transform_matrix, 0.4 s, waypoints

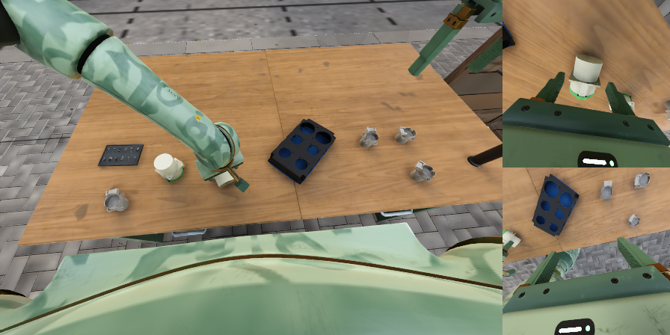R 410 -395 384, -1 0 -100, 0 -100 0, 110. L 371 62 101, 21 8 -97, -39 92 -1, 77. Base. Camera 137 -6 572, 45 -4 -89, -9 -100 0
right matrix: 1.000 0.002 -0.005 0.410 0.002 -1.000 0.003 -0.395 -0.005 -0.003 -1.000 0.384; gripper: 0.110
left matrix: -0.896 -0.390 0.213 0.371 -0.381 0.921 0.082 0.062 -0.229 -0.008 -0.973 0.101; gripper: 0.077
base: 0.000 0.000 0.000

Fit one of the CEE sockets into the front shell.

left matrix: -0.895 -0.392 0.213 0.383 -0.382 0.920 0.088 0.070 -0.231 -0.002 -0.973 0.038
